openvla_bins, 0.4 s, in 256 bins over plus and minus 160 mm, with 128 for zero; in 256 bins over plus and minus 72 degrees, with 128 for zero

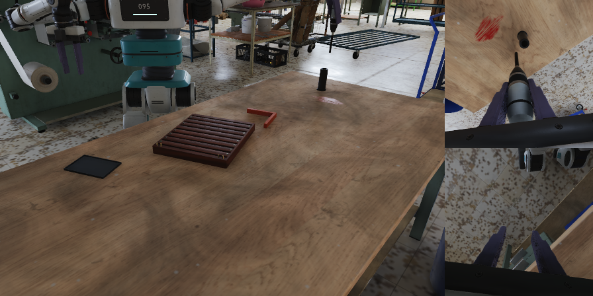R -583 -304 1309, -1 88 47, 98 10 -18, 51. L 532 -600 1565, 33 79 52, -25 -45 86, 37. Base. Camera 559, 0 -88 -47

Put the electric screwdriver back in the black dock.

113 123 137 128 132 130 103 126 144 98 128 133 131 1 128 128 142
